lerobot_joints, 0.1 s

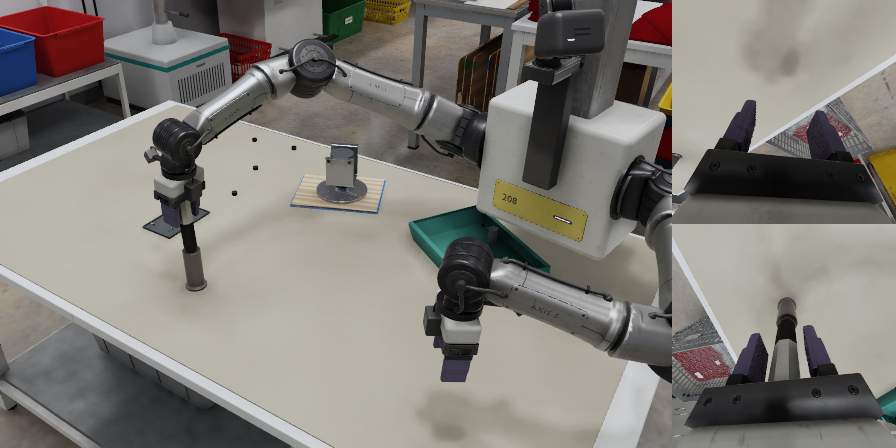R joints -53 138 23 62 -53 71 78, 604 -539 184, 2 -12 -99, -98 -18 0, 46. L joints 86 29 -74 95 86 -101 20, 551 109 166, 3 -3 -100, 71 71 0, 64. Torso joints 183. Base. Camera 1224 510 899, -61 -59 -53, -69 72 -1
{"right_j1.pos": -52.8, "right_j2.pos": 138.0, "right_j3.pos": 23.0, "right_j4.pos": 61.8, "right_j5.pos": -52.7, "right_j6.pos": 71.2, "right_j7.pos": 78.0, "right_grip.pos": 49, "left_j1.pos": 85.7, "left_j2.pos": 28.8, "left_j3.pos": -74.5, "left_j4.pos": 94.6, "left_j5.pos": 86.1, "left_j6.pos": -100.9, "left_j7.pos": 19.9, "left_grip.pos": 68, "t1.pos": 183.1, "forward.pos": 0.0, "left.pos": 0.0, "turn_left.pos": 0.0}

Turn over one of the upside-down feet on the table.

{"right_j1.pos": -51.6, "right_j2.pos": 138.6, "right_j3.pos": 23.0, "right_j4.pos": 60.4, "right_j5.pos": -52.1, "right_j6.pos": 73.3, "right_j7.pos": 77.2, "right_grip.pos": 49, "left_j1.pos": 85.7, "left_j2.pos": 28.8, "left_j3.pos": -74.5, "left_j4.pos": 94.6, "left_j5.pos": 86.1, "left_j6.pos": -100.9, "left_j7.pos": 19.9, "left_grip.pos": 68, "t1.pos": 183.2, "forward.pos": 0.0, "left.pos": 0.0, "turn_left.pos": 0.0}
